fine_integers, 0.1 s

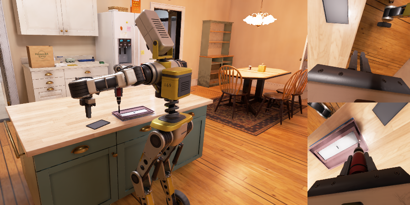R 496 -44 174, 0 0 -100, 50 86 0, 35. L 361 326 140, 0 0 -100, -100 9 0, 9. Base. Camera -730 1027 620, 60 -74 -30, -77 -63 2
49630,-4442,17425,-8179,-30323,-28,3460,36071,32556,13950,21141,-23237,-8,944,0,0,0

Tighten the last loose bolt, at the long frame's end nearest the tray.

49573,-4590,17375,-8172,-30306,-1,0,36075,32544,13951,21139,-23237,-9,972,-2,-1,-4
